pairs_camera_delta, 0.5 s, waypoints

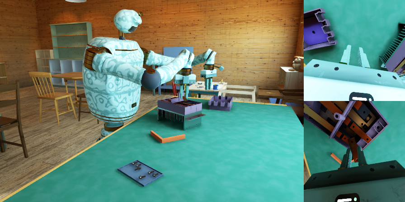R 176 -26 1220, -1 97 24, 100 0 3, 17. L 373 -88 1476, 2 97 23, -77 16 -62, 21. Base. Camera 445, -1 -97 -23

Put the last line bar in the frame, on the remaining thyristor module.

R: position x=+60 y=-2 z=+63 rotation rx=-0.3 ry=-33.5 rz=-8.8 grip=-17 | L: position x=+0 y=+0 z=+0 rotation rx=+0.0 ry=+0.4 rz=+0.2 | base forward=+0 left=+1 turn_left=+0.0
